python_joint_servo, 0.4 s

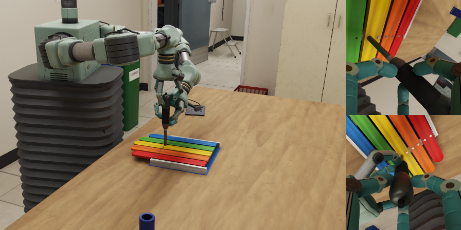R joints 103 39 -96 115 -114 108 28, 436 -162 964, -1 -1 -100, -97 -23 1, 28, tips 0 -25 144, 18 11 142, -18 10 142. L joints 90 10 -113 84 -39 42 -29, 439 -159 885, -30 -75 -59, 69 -60 40, 29, tips 0 25 132, 17 -8 129, -20 -12 131. Torso joints 317. Base. Camera 621 -1565 1421, -10 94 -34, 99 12 2
right.servo_j([1.797, 0.674, -1.668, 2.013, -1.995, 1.880, 0.489])
right.gripper.move(0.028)
right.move_thumb(0.000, -0.025, 0.144)
right.move_index(0.018, 0.011, 0.142)
right.move_middle(-0.018, 0.010, 0.142)
left.servo_j([1.579, 0.181, -1.969, 1.472, -0.688, 0.727, -0.507])
left.gripper.move(0.029)
left.move_thumb(0.000, 0.025, 0.132)
left.move_index(0.017, -0.008, 0.129)
left.move_middle(-0.020, -0.012, 0.131)
torso.move(0.317)
base.move(0.000, 0.000, 0.000)

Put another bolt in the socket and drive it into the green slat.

right.servo_j([1.793, 0.673, -1.671, 2.010, -1.994, 1.880, 0.490])
right.gripper.move(0.013)
right.move_thumb(-0.001, -0.009, 0.137)
right.move_index(0.002, 0.005, 0.135)
right.move_middle(-0.006, -0.006, 0.134)
left.servo_j([1.551, 0.177, -1.971, 1.463, -0.692, 0.714, -0.515])
left.gripper.move(0.035)
left.move_thumb(0.000, 0.029, 0.132)
left.move_index(0.021, -0.011, 0.130)
left.move_middle(-0.024, -0.013, 0.132)
